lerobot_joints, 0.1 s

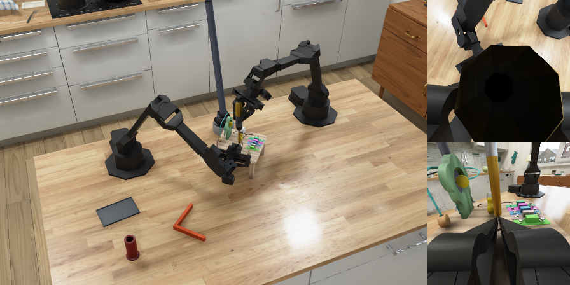R joints 39 36 92 76 90 51, 268 -44 113, -73 66 -20, 67 74 0, 2. L joints 67 21 61 4 71 -8, 264 -46 253, 12 -46 -88, -96 -27 0, 28. Camera 1589 -671 1310, -73 28 -63, 37 93 -1
{"right_j1.pos": 39.3, "right_j2.pos": 35.7, "right_j3.pos": 92.0, "right_j4.pos": 75.8, "right_j5.pos": 89.8, "right_j6.pos": 51.4, "right_grip.pos": 3, "left_j1.pos": 67.1, "left_j2.pos": 20.8, "left_j3.pos": 60.5, "left_j4.pos": 4.0, "left_j5.pos": 70.5, "left_j6.pos": -7.9, "left_grip.pos": 42}

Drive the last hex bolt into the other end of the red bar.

{"right_j1.pos": 39.3, "right_j2.pos": 35.7, "right_j3.pos": 92.0, "right_j4.pos": 75.8, "right_j5.pos": 89.8, "right_j6.pos": 51.4, "right_grip.pos": 0, "left_j1.pos": 67.8, "left_j2.pos": 20.7, "left_j3.pos": 60.8, "left_j4.pos": 1.7, "left_j5.pos": 70.2, "left_j6.pos": -3.2, "left_grip.pos": 34}
